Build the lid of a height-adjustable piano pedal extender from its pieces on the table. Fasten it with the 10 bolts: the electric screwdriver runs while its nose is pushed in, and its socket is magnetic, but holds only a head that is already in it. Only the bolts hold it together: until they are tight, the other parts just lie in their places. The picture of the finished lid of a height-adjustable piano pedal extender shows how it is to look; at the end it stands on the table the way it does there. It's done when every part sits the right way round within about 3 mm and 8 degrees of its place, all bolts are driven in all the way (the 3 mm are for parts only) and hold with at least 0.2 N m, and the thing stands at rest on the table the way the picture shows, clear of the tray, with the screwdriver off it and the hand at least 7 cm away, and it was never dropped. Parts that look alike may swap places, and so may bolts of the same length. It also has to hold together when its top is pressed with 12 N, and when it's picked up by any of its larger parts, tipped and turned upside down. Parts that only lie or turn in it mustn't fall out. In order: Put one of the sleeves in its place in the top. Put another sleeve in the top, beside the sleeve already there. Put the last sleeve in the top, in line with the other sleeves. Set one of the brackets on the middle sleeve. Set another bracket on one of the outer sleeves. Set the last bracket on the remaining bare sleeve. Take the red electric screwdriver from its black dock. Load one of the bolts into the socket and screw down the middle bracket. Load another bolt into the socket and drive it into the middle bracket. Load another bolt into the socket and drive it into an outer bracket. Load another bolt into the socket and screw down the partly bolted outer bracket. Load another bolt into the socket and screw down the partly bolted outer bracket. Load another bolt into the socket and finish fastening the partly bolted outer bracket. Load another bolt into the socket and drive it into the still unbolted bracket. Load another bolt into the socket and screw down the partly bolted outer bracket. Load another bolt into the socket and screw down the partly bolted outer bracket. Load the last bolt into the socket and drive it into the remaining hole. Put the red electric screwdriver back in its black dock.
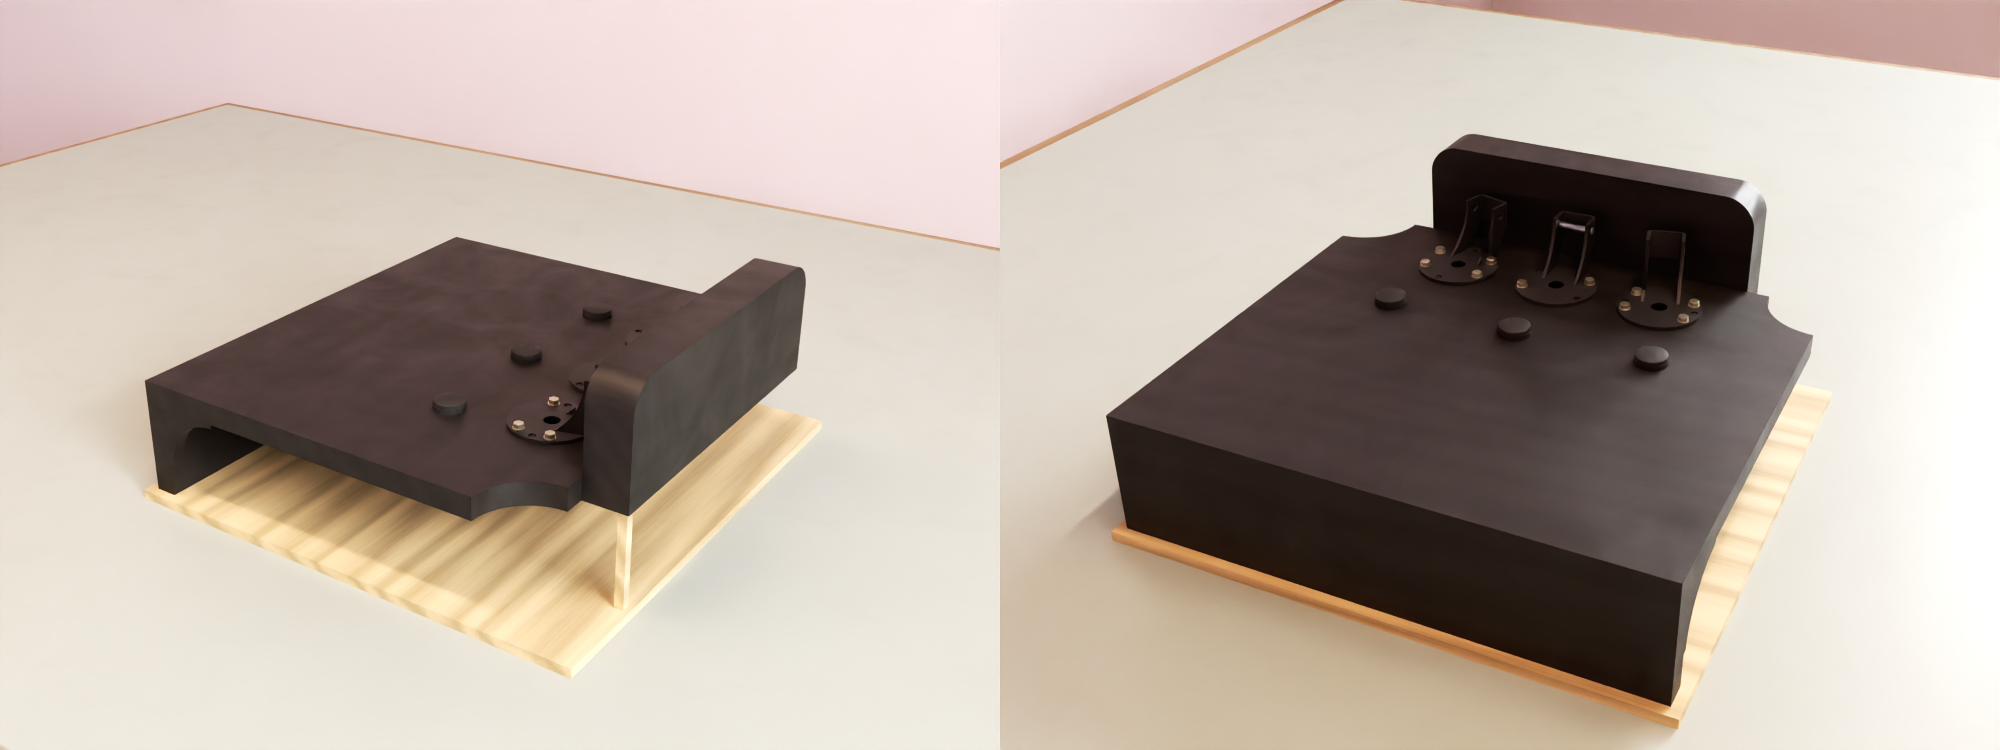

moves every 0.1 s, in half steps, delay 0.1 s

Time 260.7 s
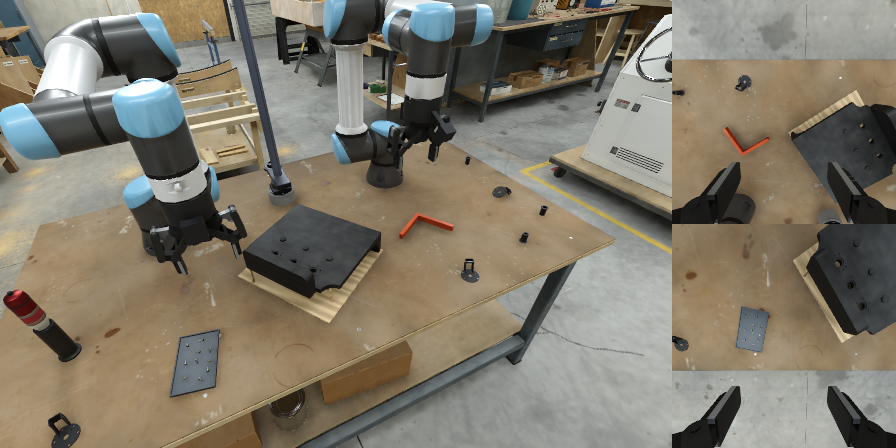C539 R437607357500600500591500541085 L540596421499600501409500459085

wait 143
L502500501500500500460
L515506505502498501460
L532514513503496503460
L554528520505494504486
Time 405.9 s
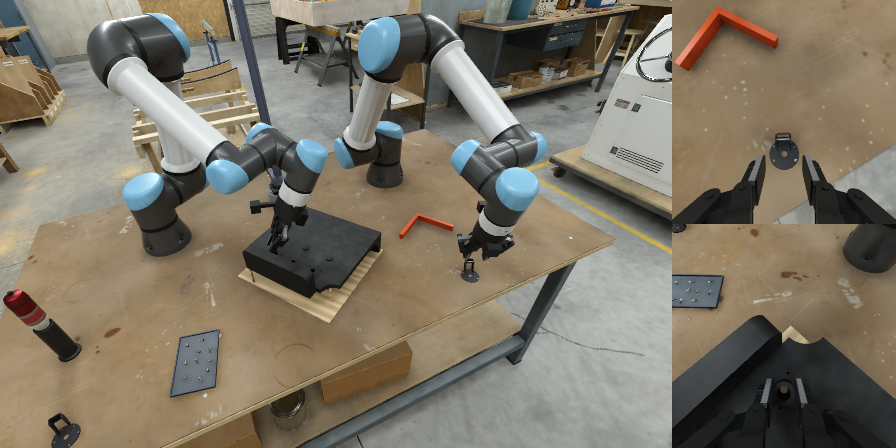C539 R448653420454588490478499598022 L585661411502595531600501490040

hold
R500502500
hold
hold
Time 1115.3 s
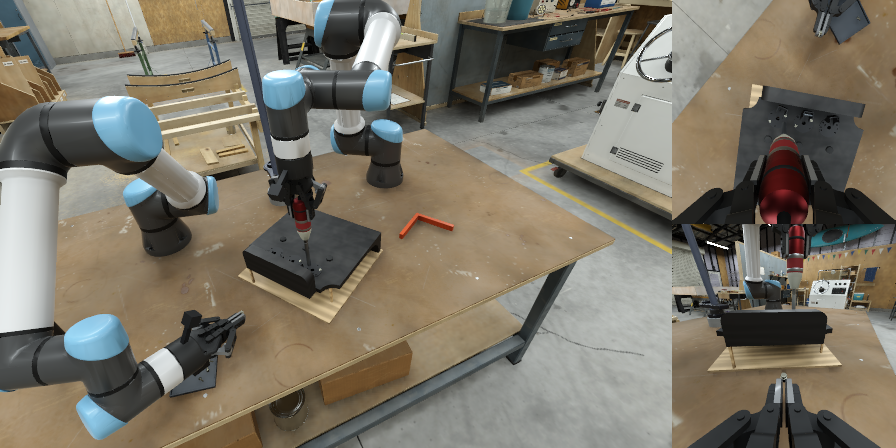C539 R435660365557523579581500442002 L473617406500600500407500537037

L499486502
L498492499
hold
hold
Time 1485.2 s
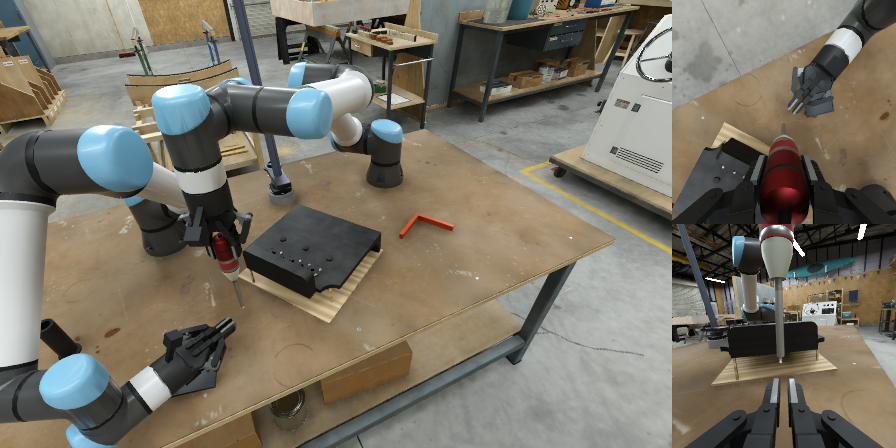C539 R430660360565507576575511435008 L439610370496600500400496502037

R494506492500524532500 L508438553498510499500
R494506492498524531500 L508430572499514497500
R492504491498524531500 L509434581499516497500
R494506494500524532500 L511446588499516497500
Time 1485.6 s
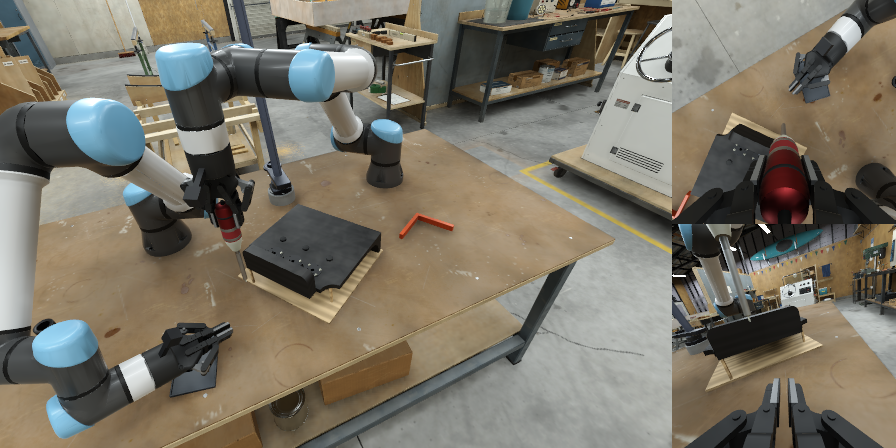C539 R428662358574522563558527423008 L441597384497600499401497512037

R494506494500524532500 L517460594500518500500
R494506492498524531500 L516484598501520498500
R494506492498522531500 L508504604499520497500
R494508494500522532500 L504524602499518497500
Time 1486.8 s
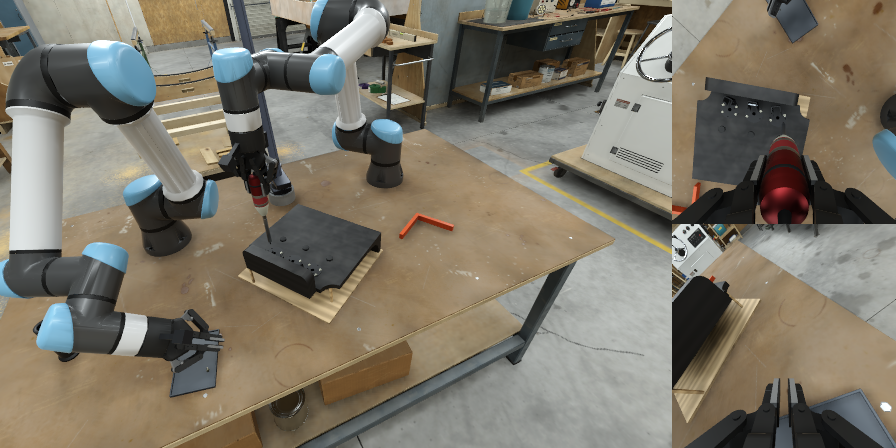C539 R424666353564572527486545412008 L445612424498600498407499537037

R492506493498524531500
R490506492498522531500
R490504492500522532500
R492506493500522532500
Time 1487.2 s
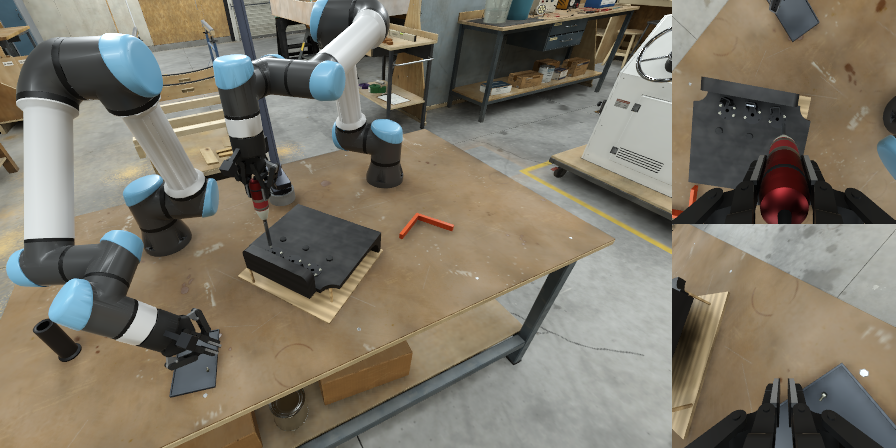C539 R421668352549585517461539417008 L445613424498600498407499537037

R492508493501522530500
R490506492501524530500
R490506492500524532500
R492506493500522532500
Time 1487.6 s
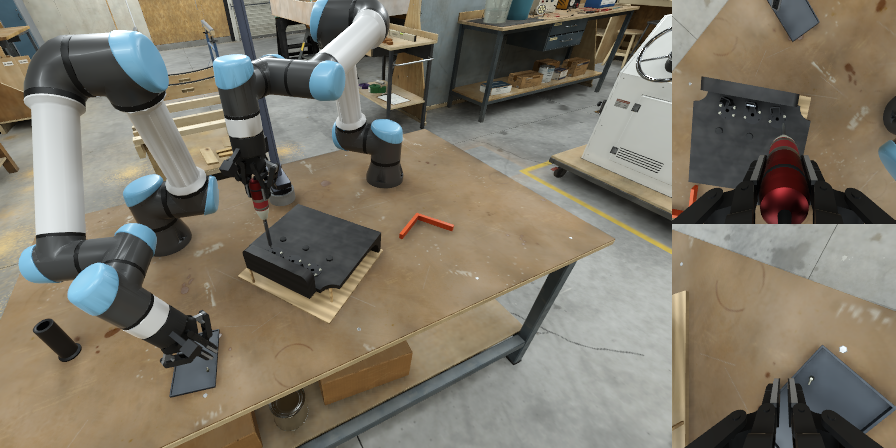C539 R419669350532594511439529426008 L445613424498600498407499537037

R492506493500522532500
R491504495500522532500
R491504495500522532500
R493506496501520530500
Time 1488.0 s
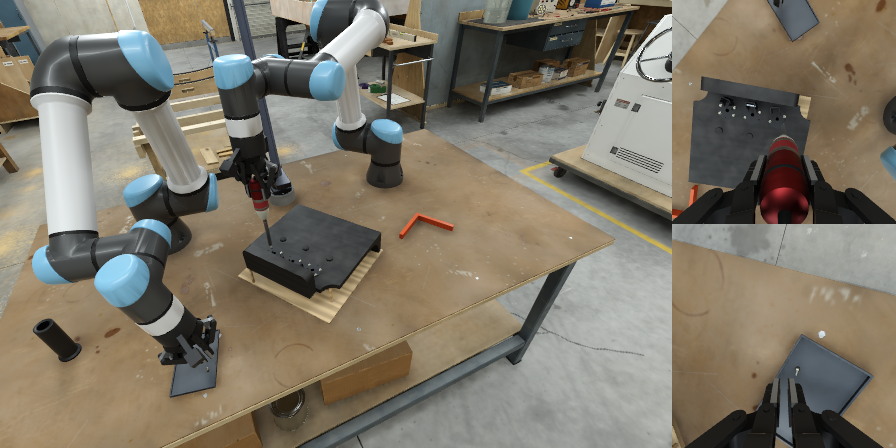C539 R417670349511599508423513438008 L445613424498600498407499537037

R493504496502518526500
R495502496501514521500
R497502497499510515500
R498504499499506508500
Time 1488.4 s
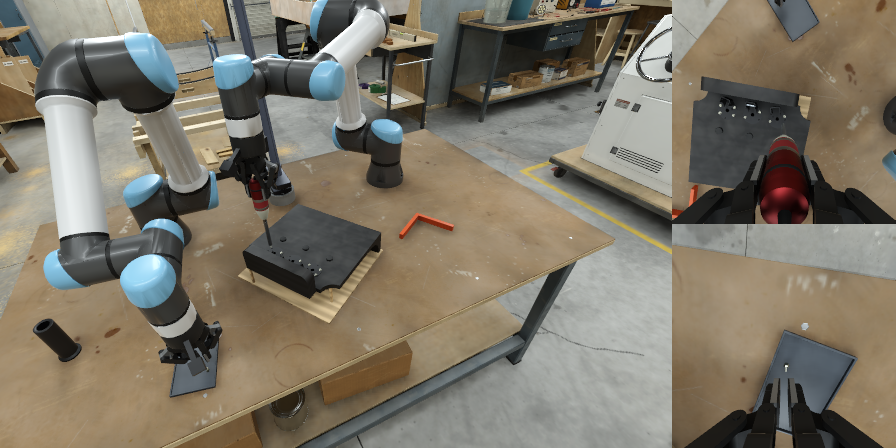C539 R416671348496600508415501447008 L445613424498600498407499537037

hold
R500500500
hold
hold
hold
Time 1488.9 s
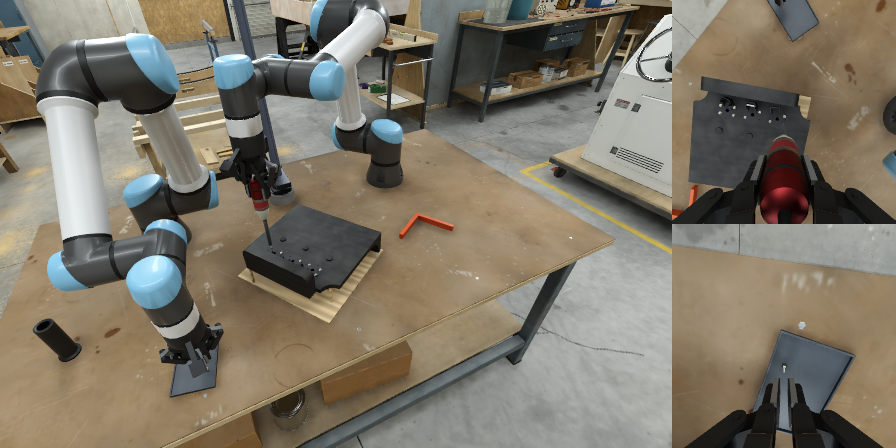C539 R416671348495600508415500448008 L445613424498600498407499537037

hold
hold
hold
hold
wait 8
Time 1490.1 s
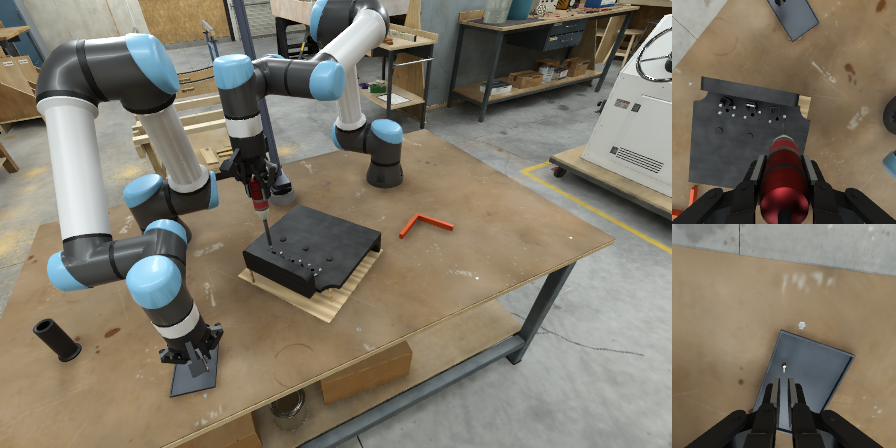C539 R416671348495600508415500448008 L445613424498600498407499537037

hold
hold
hold
hold
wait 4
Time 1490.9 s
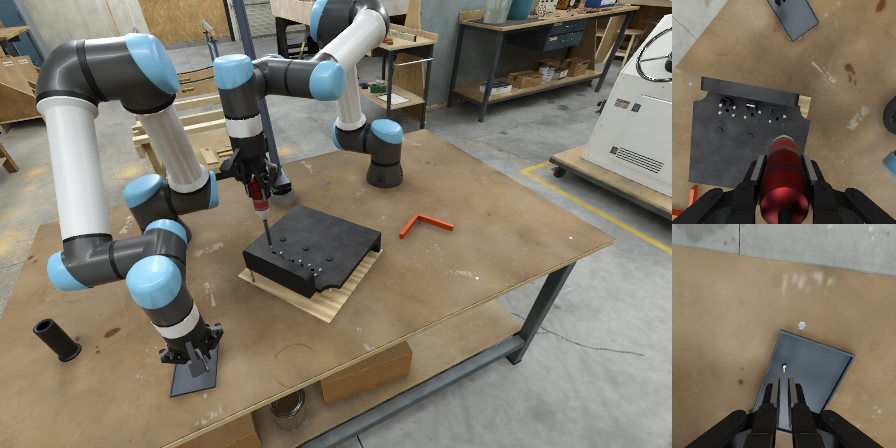C539 R416671348495600508415500448008 L445613424498600498407499537037

hold
hold
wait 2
R500504500500502500500
R500508500
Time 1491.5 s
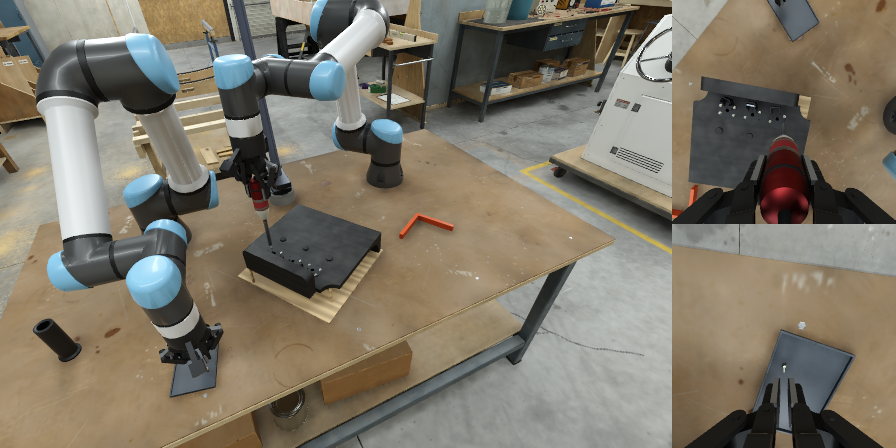C539 R416671348495600508414500448008 L445613424498600498407499537037

R500512500500504500500
R500510500500504500500
R500510500500504500500
R500510500
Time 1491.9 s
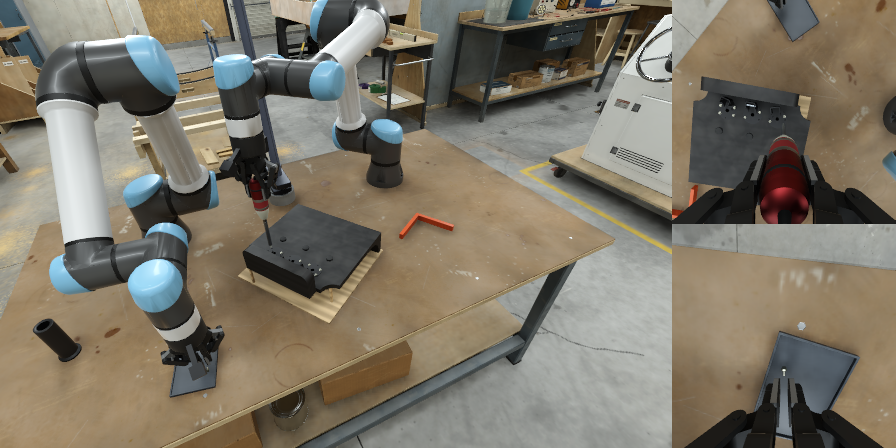C539 R416674348495600508413500451008 L445613424498600498407499537037

R500510500500502500500
R500508500
R499506502
R499504502
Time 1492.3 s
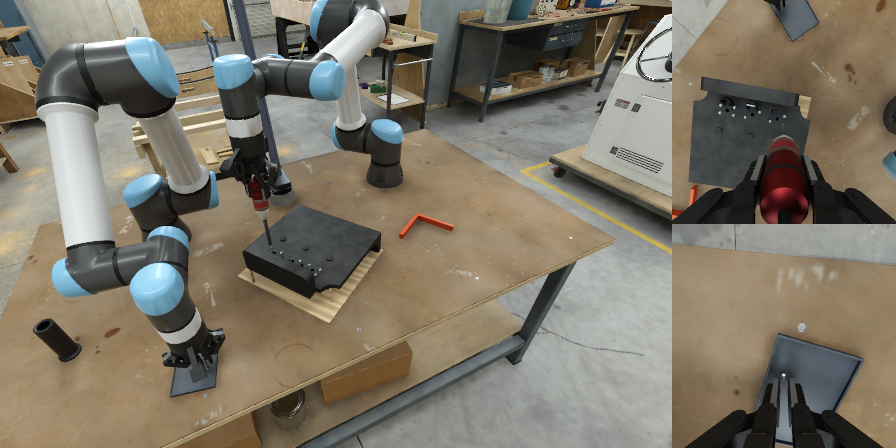C539 R416675348495600509413500452008 L445613424498600498407499537037

R500504500
R500504500
hold
R499502502
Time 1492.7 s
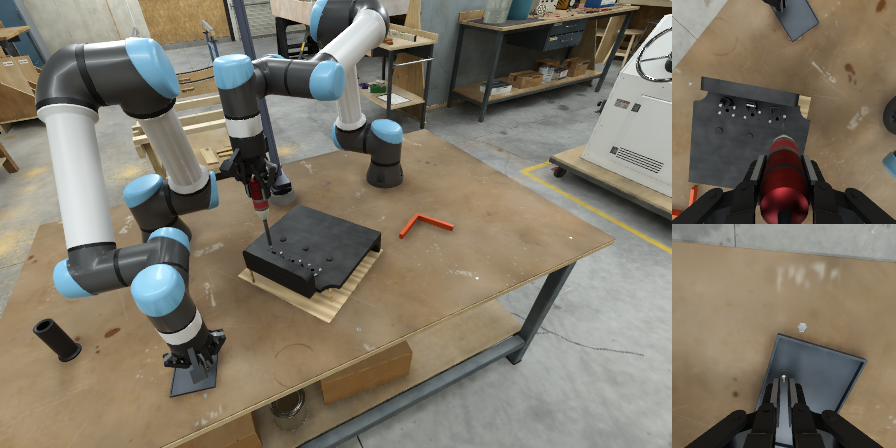C539 R416676348495600508413500452008 L445613424498600498407499537037

hold
R500504500
R500504500
R499504502
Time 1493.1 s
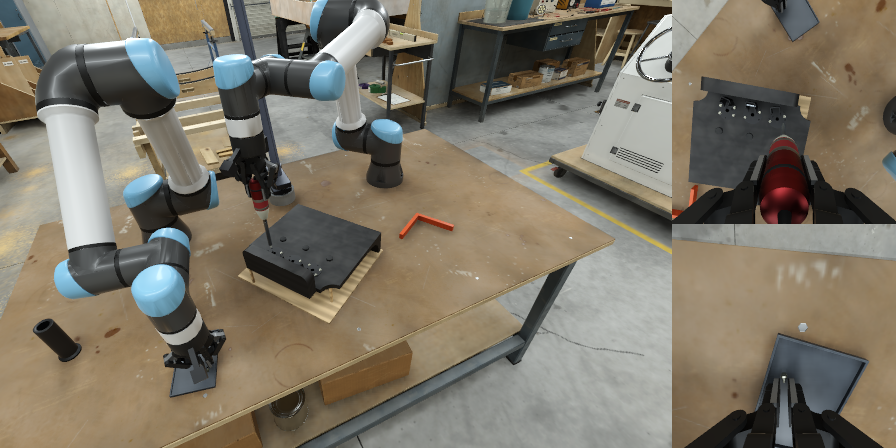C539 R416677348495600508413500452008 L445613424498600498407499537037

R500500500
hold
hold
R499500502
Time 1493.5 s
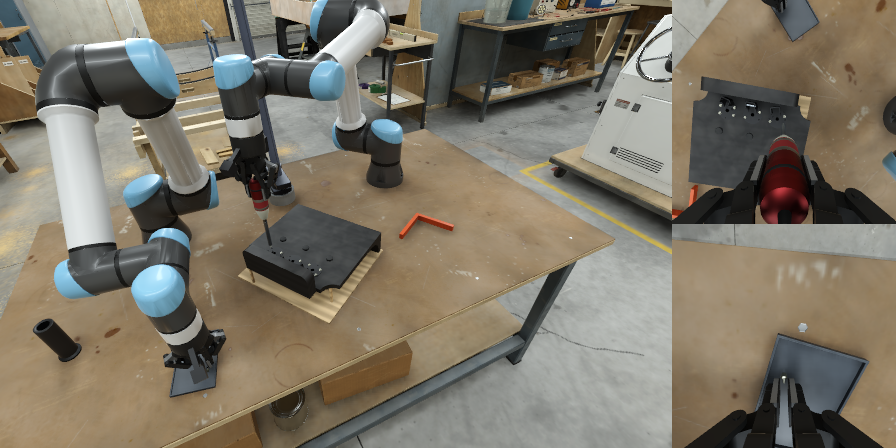C539 R416677348495600508413500452008 L445613424498600498407499537037

hold
hold
hold
hold
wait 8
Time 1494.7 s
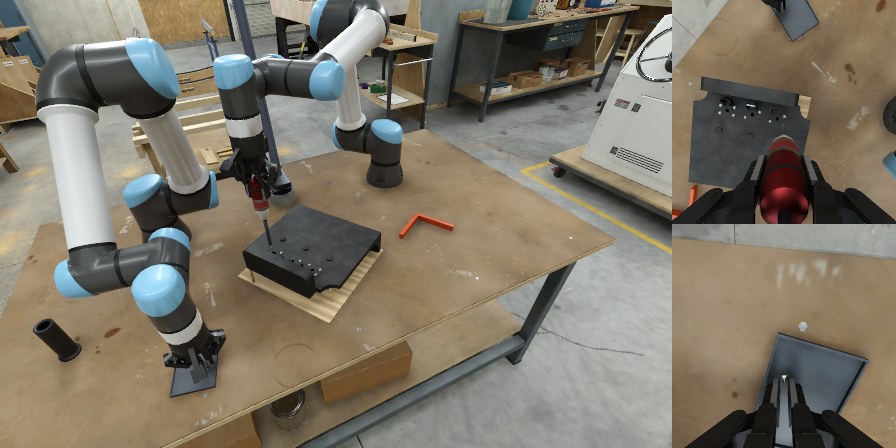C539 R416677348495600508413500452008 L445613424498600498407499537037

hold
hold
hold
hold
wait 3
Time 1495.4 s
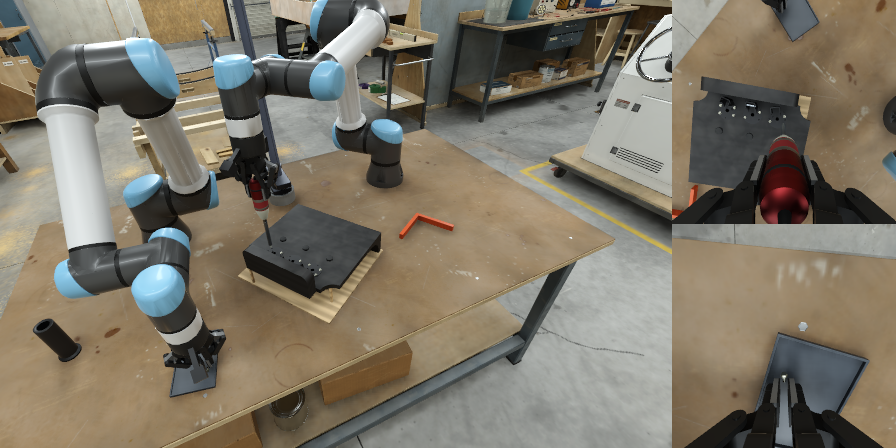C539 R416677348495600508413500452008 L445613424498600498407499537037

hold
hold
hold
hold
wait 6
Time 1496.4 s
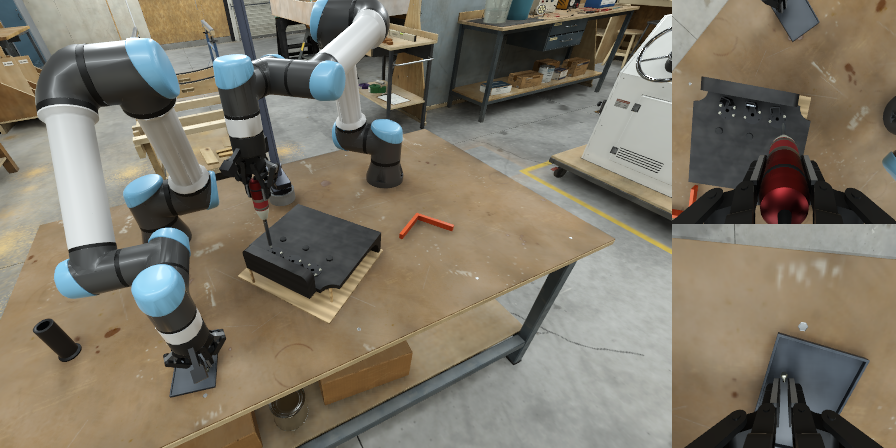C539 R416677348495600508413500452008 L445613424498600498407499537037

hold
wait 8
R500500500496500499500 L500500500
R500500500493500496500 L500502500
L502502501
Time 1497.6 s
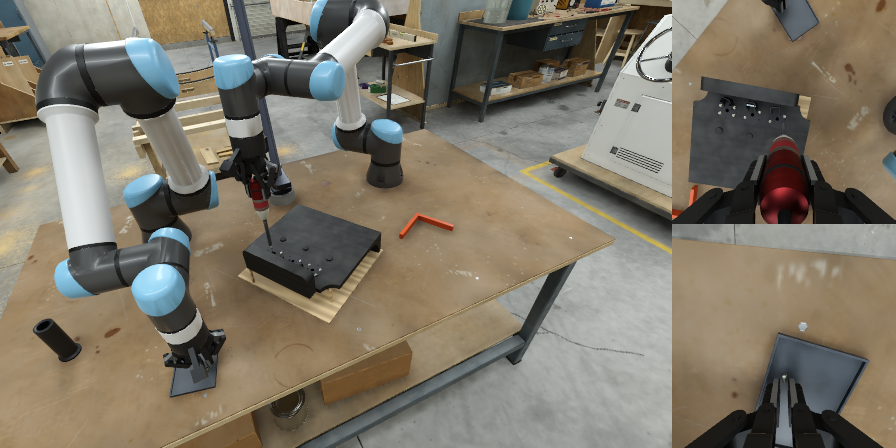C539 R416677348496600507413500452008 L445613424498600498407499537037

L503500499
R500500500498500499500 L501500498
hold
L500502500
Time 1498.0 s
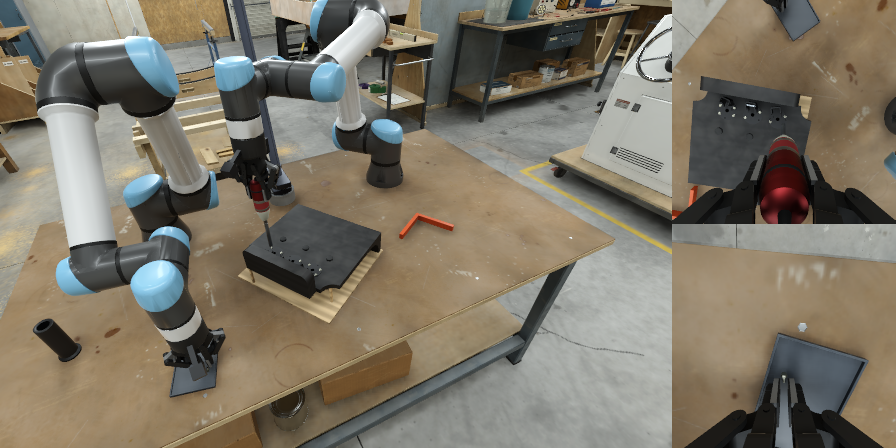C539 R416677348497600504413500451008 L445614424498600498407499537037

L500504500
hold
L500500500
hold
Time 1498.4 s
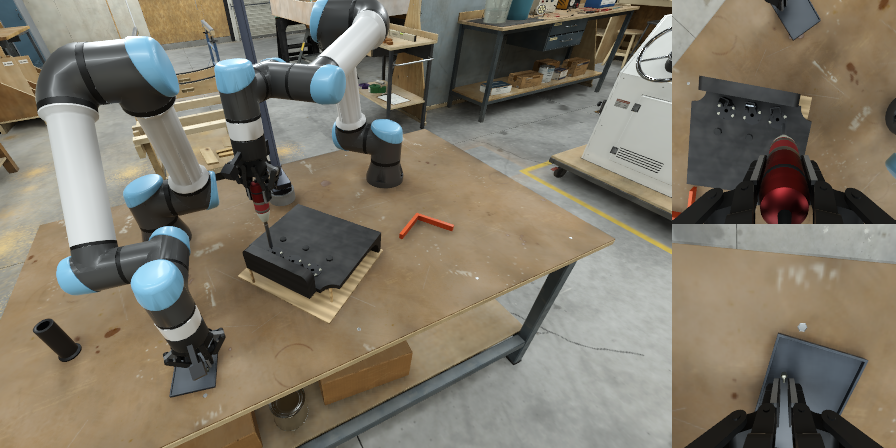C539 R416677348497600504413500451008 L445615424498600498407499537037

hold
L500498500
hold
hold
hold
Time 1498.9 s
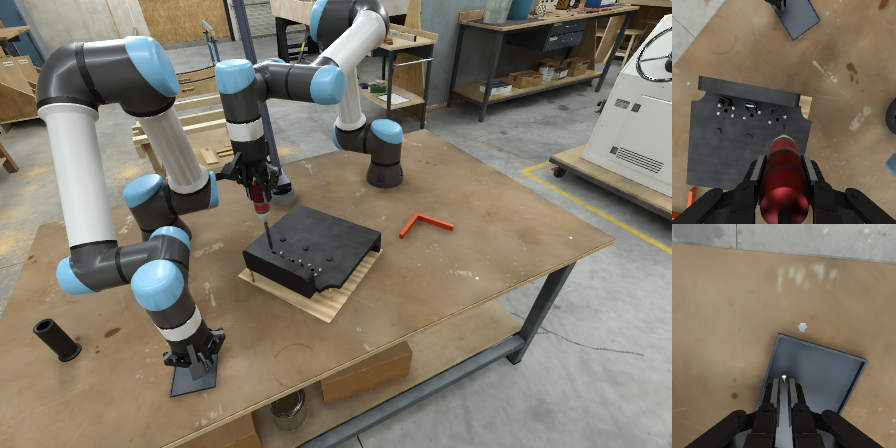C539 R416677348497600504413500451008 L445615424498600498407499537037

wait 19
R500500500500500500492
L500500500
L500502500
L500504500
L500504500
L500506500
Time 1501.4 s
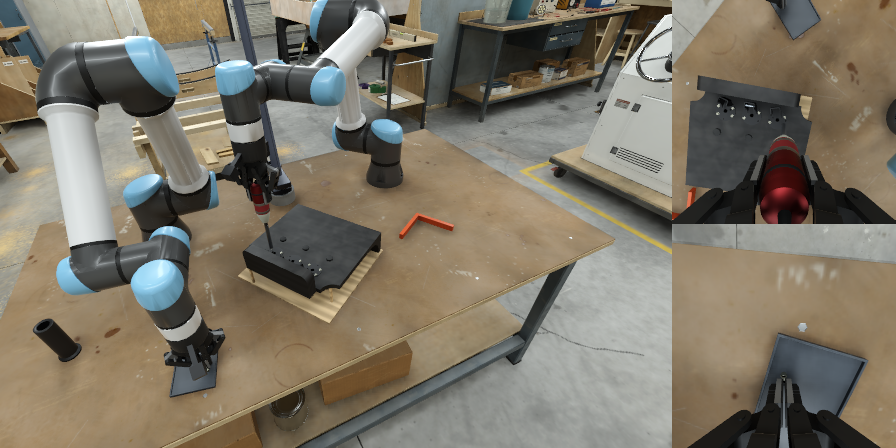C539 R416677348497600504413500451002 L445616424498600498407499537037

R500500500500500500497 L500510500
L502510501
hold
hold
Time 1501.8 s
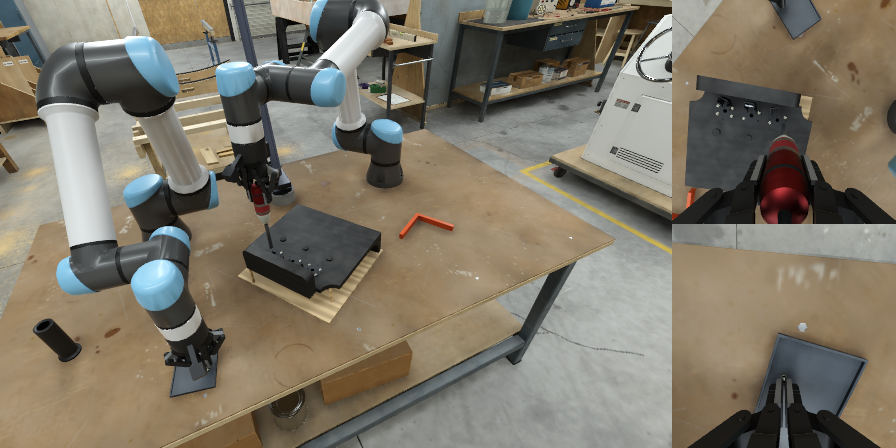C539 R416677348497600504413500451002 L445617424498600498407499537037

L502506501
R500492500 L501506503
R500482500 L499506502
R501476498 L498506499
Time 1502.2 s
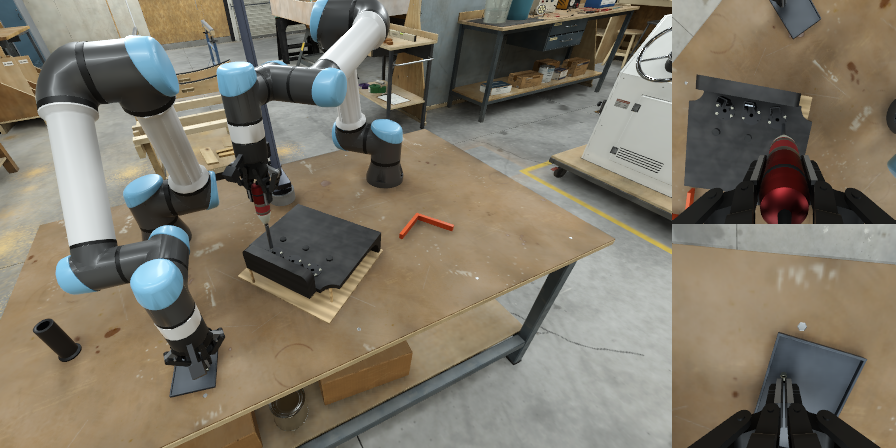C539 R416675348497600504413500451002 L445617424498600498407499537037

R501476498 L499508497
R500484500
R500494500 L501506498
hold
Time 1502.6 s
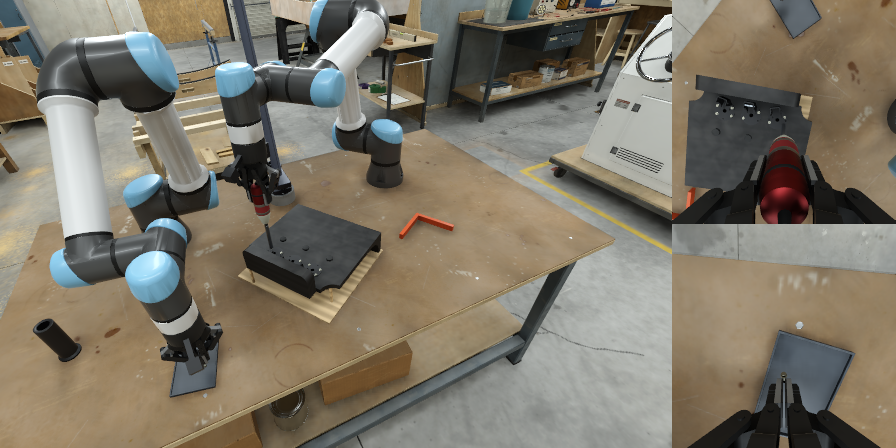C539 R416671348497600504413500451002 L445617424498600498407499537037

L501508498
hold
L500506500
L499506502
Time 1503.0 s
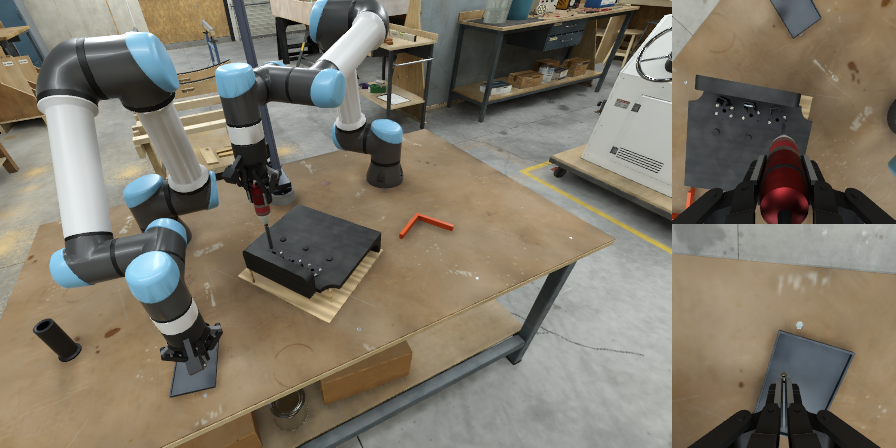C539 R416671348497600504413500451002 L445617424498600499407499537037

hold
hold
hold
hold
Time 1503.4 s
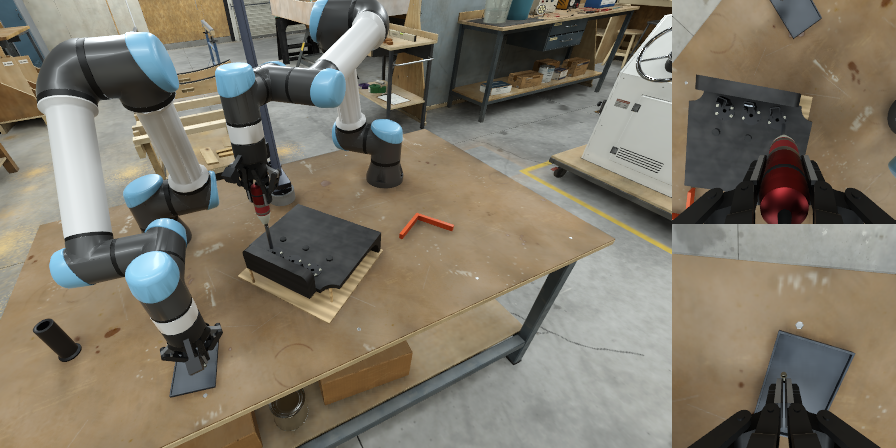C539 R416671348497600504413500451002 L445617424499600498407499537037

hold
hold
hold
hold
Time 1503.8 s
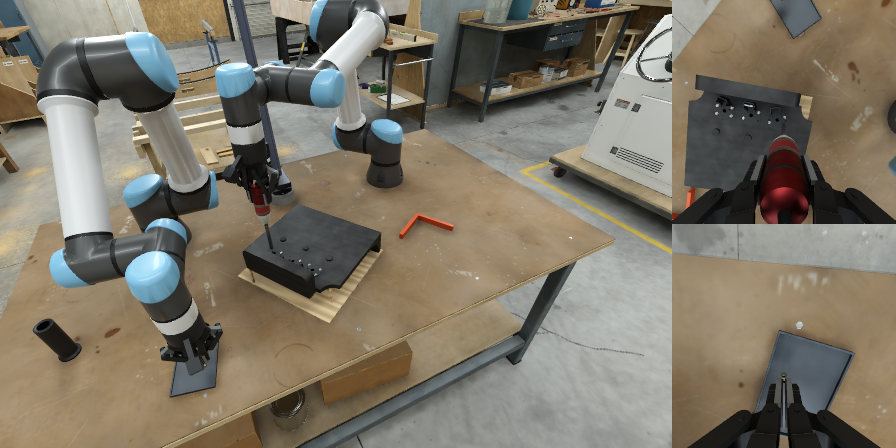C539 R416671348497600504413500451002 L445617424498600498407499537037

hold
hold
R500506500
R500516500
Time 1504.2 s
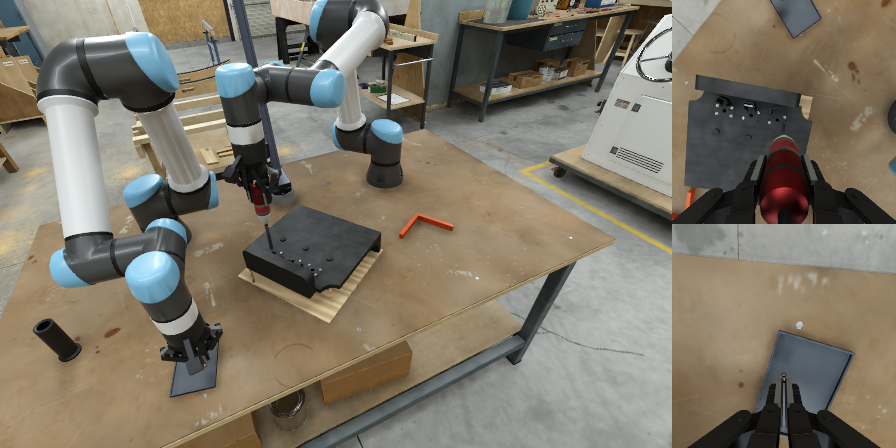C539 R416672348497600504413500451002 L445617424498600498407499537037

R499522502
R499520502
R499514502
R502508501
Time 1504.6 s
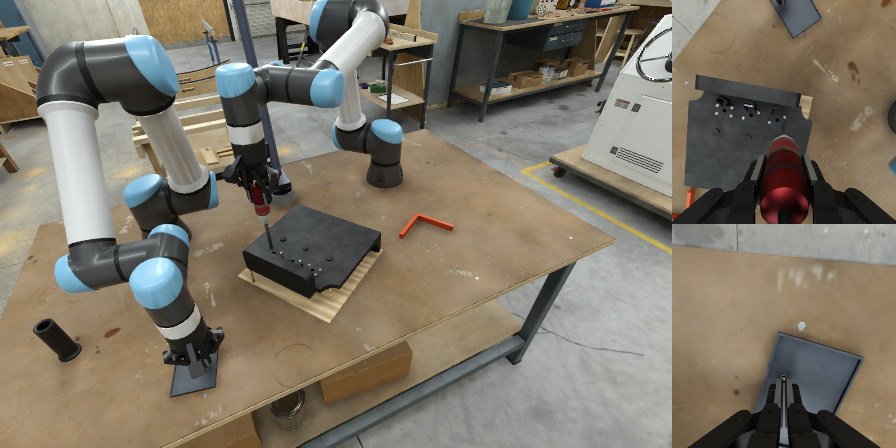C539 R416676348497600505413500451002 L445617424499600498407499537037

R502504501
R500502500
hold
hold
hold
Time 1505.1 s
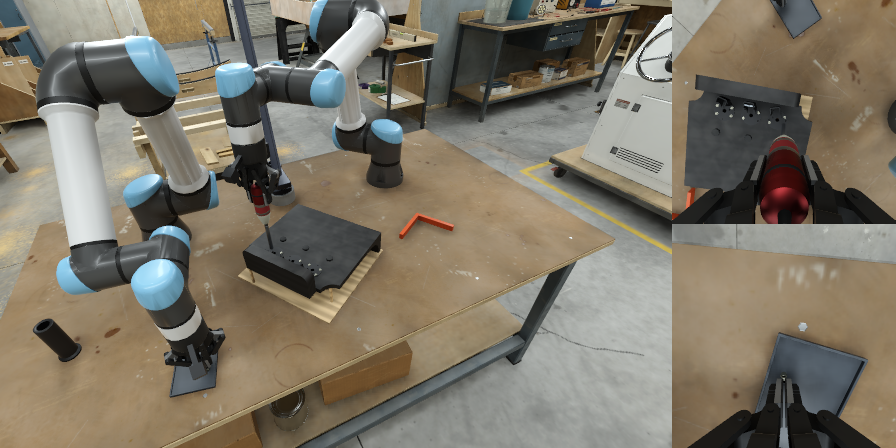C539 R416676348497600504413500451002 L445617424498600498407499537037

hold
hold
hold
R500500500500500500503
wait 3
R500498500
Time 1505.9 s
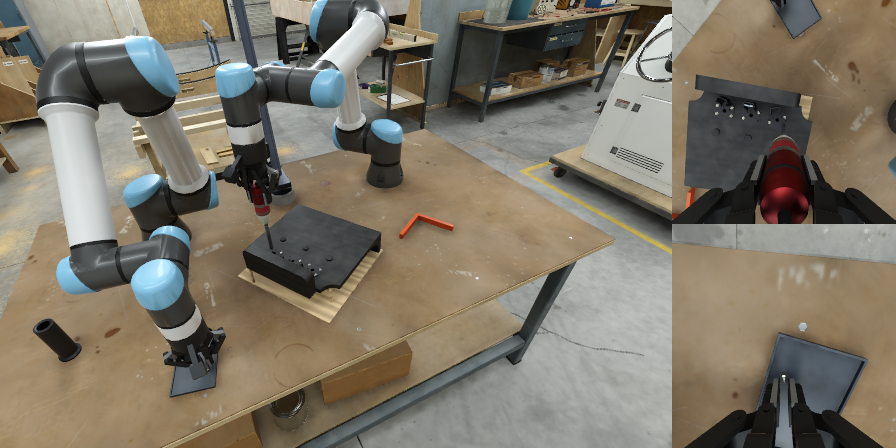C539 R416676348497600504413500451008 L445617424498600498407499537037

R499488502502500501500
R499478502504500501500
R497474503505500504500
R496480505507500504500
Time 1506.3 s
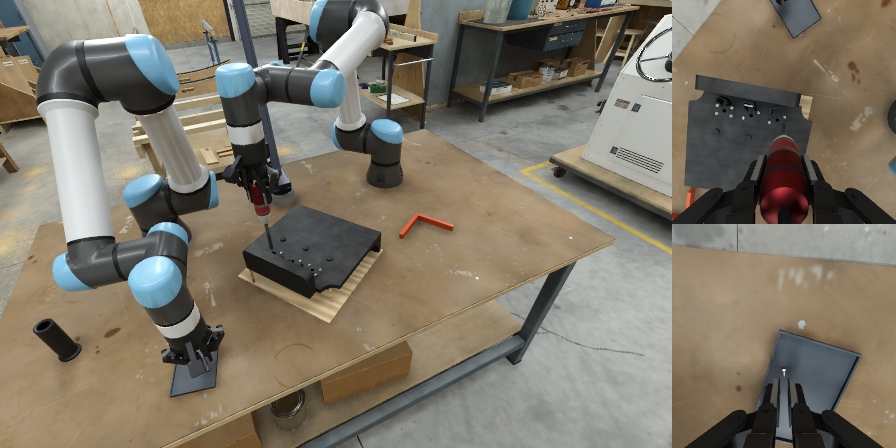C539 R416673349496600507413500452008 L445617424498600498407499537037

R497488501
hold
R500500500
hold
hold
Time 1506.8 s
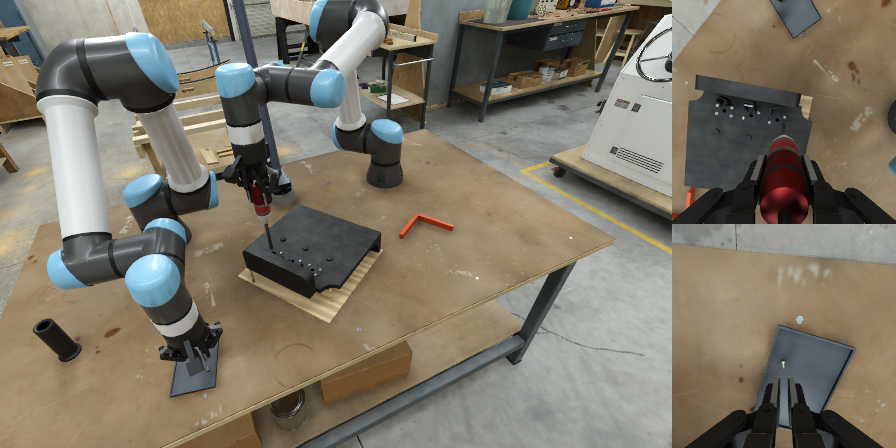C539 R415671349495599509413500451008 L445617424498600498407499537037

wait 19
L500506500
L500508500
hold
L501508498
L501508498
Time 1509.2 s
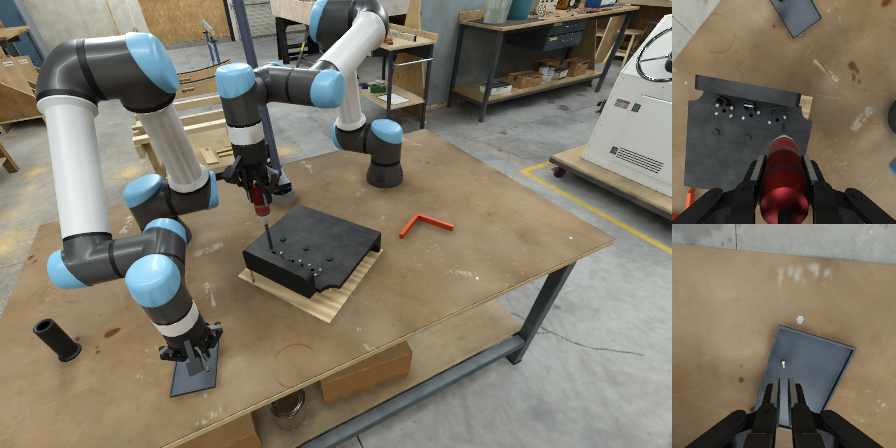C539 R415671349495599509413500452008 L445617424498600498407499537037

L501510498
hold
hold
L500508500
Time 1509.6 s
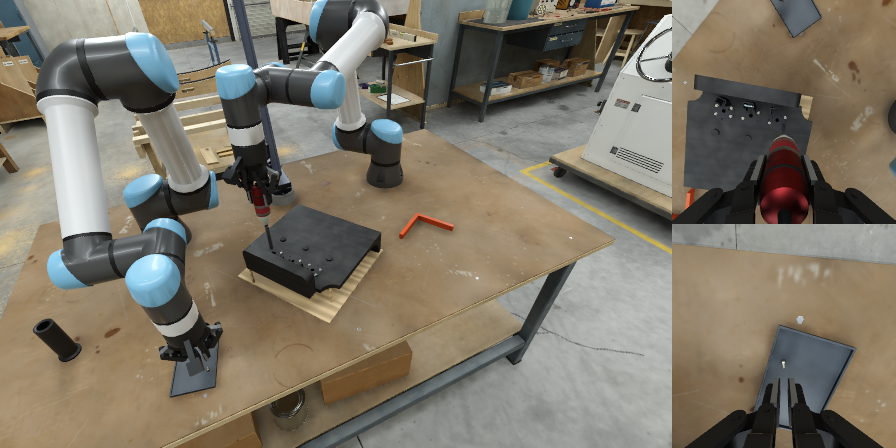C539 R415671349495599509413500452008 L445618424498600499407499537037

hold
hold
L498510499
hold
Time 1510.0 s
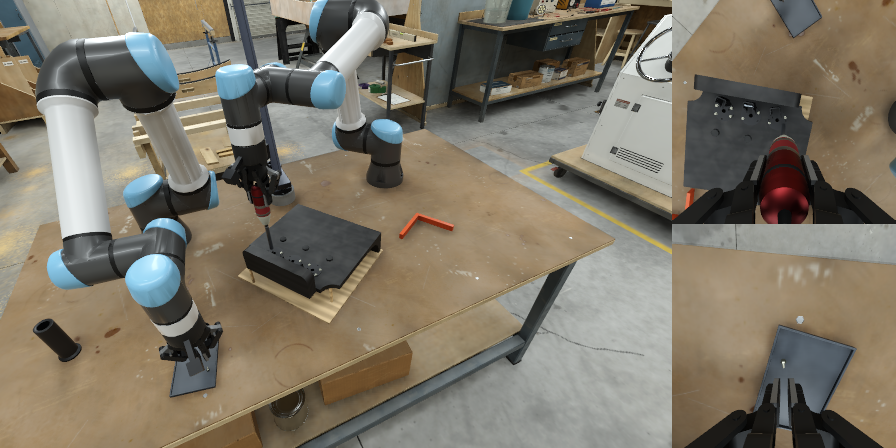C539 R415671349495599509413500452008 L445618424498600498407499537037

hold
hold
L500508500
hold
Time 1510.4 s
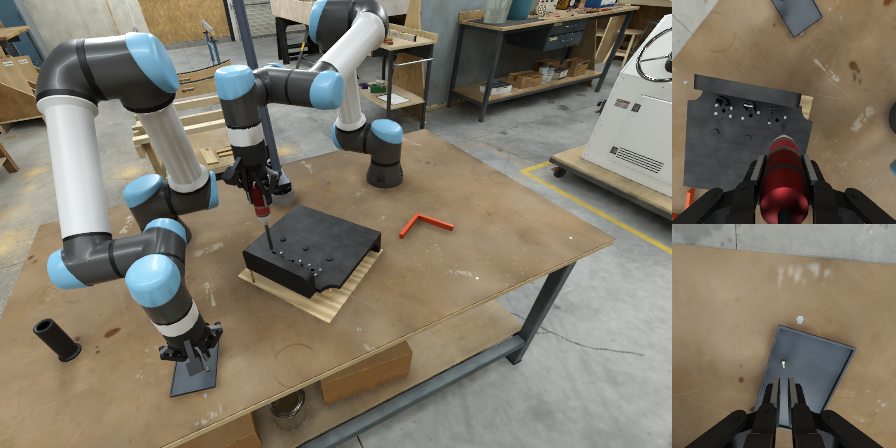C539 R415671349495599509413500452008 L445618424499600498407499536037

hold
hold
hold
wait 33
L500506500
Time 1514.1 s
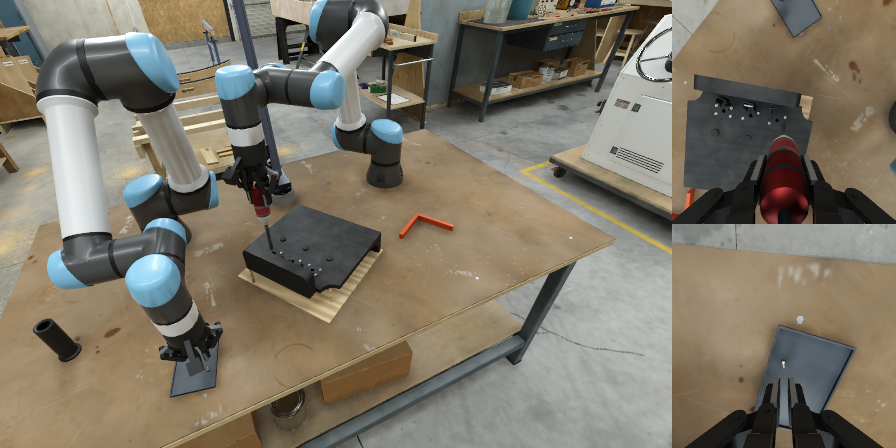C539 R415671349495599509413500452008 L445618424499600498407499537037

L500500500
L500494500
L500490500
L500488500
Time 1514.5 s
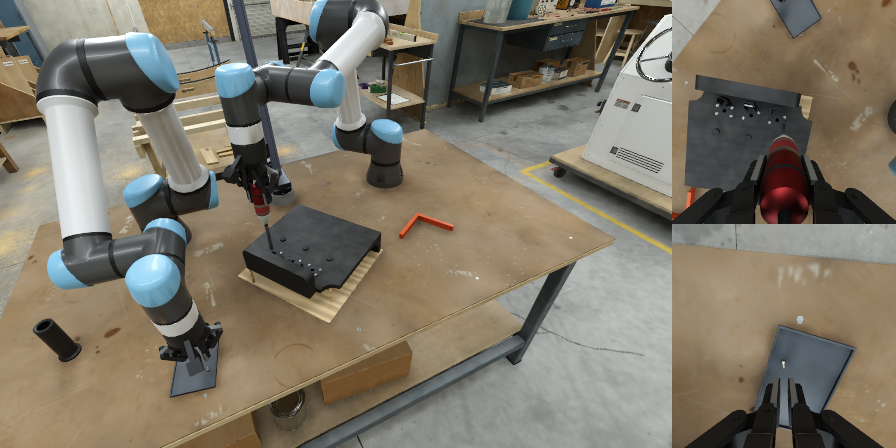C539 R415671349495599509413500452008 L445617424499600498407499537037

L500488500
hold
hold
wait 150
R503504499
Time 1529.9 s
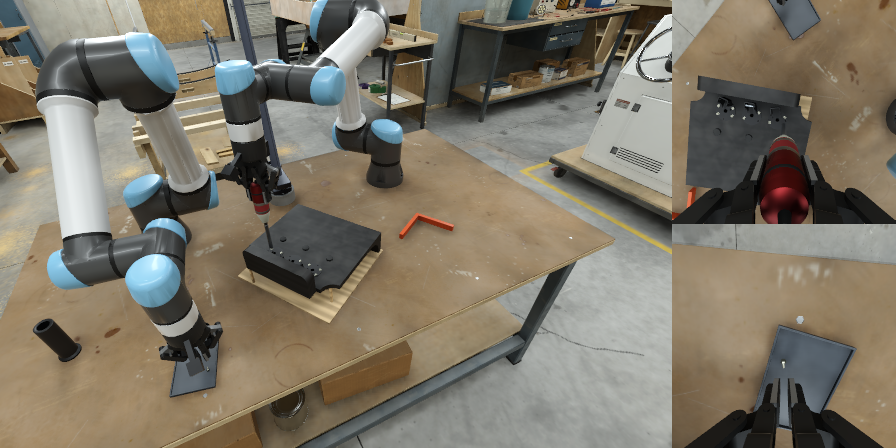C539 R415671349495599509413500452008 L445616424498600498407499537037

R503510499500498500500
R501512496500496500500
R501510496500496500500
R501508496500496500500
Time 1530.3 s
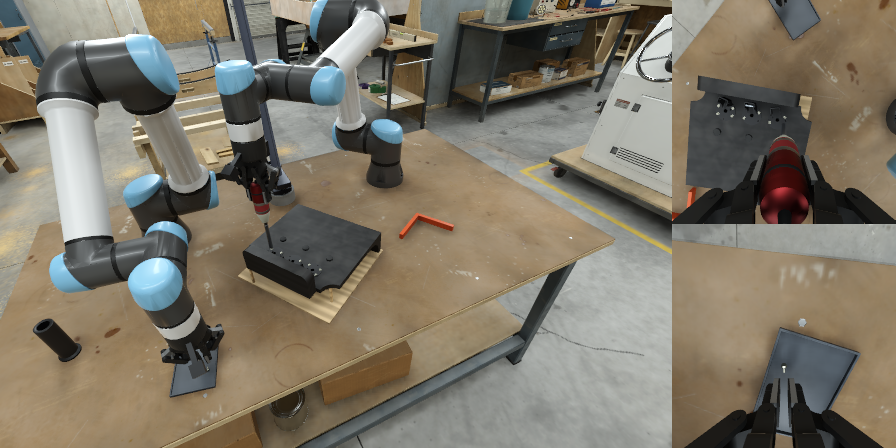C539 R416673349495599509414500450008 L445616424498600498407499537037

R501510496
R499510497500498500500
R498508499
R500506500
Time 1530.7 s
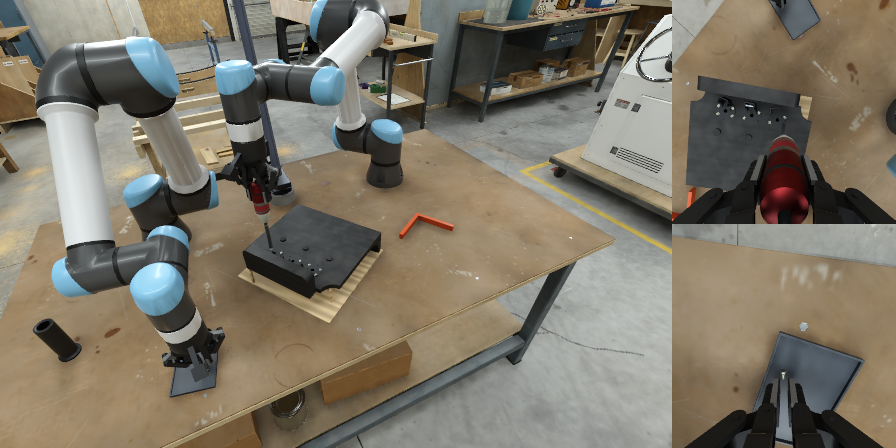C539 R416675348495599509415500448008 L445616424498600498407499537037

R500506500
R500506500
hold
R499502502
